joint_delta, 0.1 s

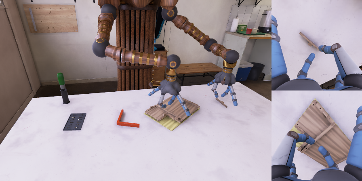R joints 16 69 -92 84 69 -86 -53, 680 55 64, 0 0 -100, -53 85 0, 26, tips 0 -23 163, 146 0 157, 0 22 163, -146 0 157. L joints 79 57 -90 102 57 -96 112, 595 488 49, 0 0 -100, 1 -100 0, 26, tips 0 23 179, 146 0 157, 0 -23 179, -143 0 160. Torso joints 336. Base. Camera 1467 -303 629, -86 17 -48, 19 98 1

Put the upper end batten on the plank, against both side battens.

R500500500500500500500501t500501500i500500500m500500500r500500500 L501496497496495504497499t500500500i500500500m500500500r496500496 B500500500
